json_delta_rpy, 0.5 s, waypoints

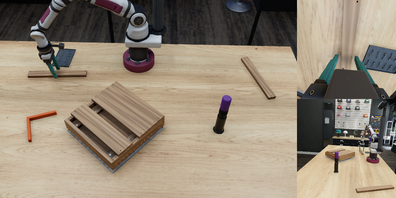R 115 -421 24, -1 12 -99, -100 -5 0, 54. Camera 1241 123 1080, -67 -4 -74, -5 100 -1

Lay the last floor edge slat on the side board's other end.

{"arm": {"rotation": {"roll": -0.2, "pitch": 0.0, "yaw": 0.0}, "grip": 0.02}}
